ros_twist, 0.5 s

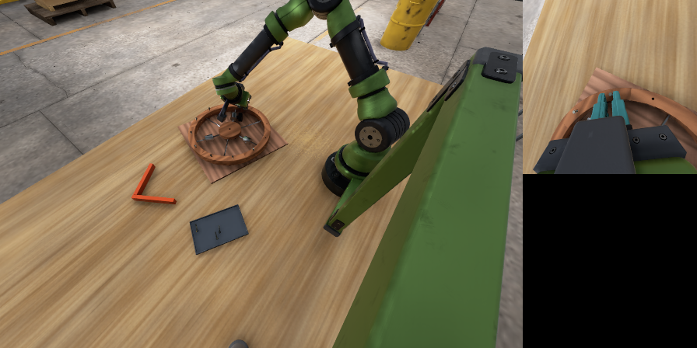R 483 -28 54, 27 -58 -77, -95 -31 -10, 13. Camera 23 444 534, 34 -44 -83, -79 -61 0

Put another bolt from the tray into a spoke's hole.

twist: {linear: {x: -0.046, y: 0.067, z: 0.064}, angular: {x: -0.13, y: 0.28, z: 0.44}}
gripper: {position: 0.018}
